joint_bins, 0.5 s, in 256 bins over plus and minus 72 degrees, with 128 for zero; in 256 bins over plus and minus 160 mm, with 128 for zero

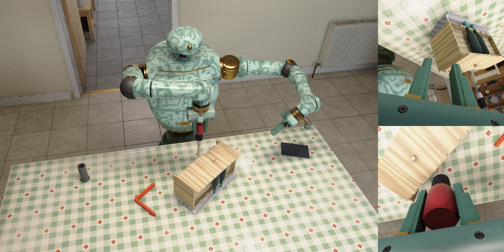R joints 125 9 -95 84 -102 113 36, 470 6 354, 1 0 -100, 1 -100 0, 36. L joints 81 86 -73 95 -77 98 29, 422 385 242, 1 -71 -71, 81 -41 42, 26. Torso joints 288. Base. Camera 1487 -243 1318, -73 14 -67, 18 98 1

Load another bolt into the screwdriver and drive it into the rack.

128 128 128 128 128 128 128 0 129 133 130 115 100 147 182 77 128 128 128 128
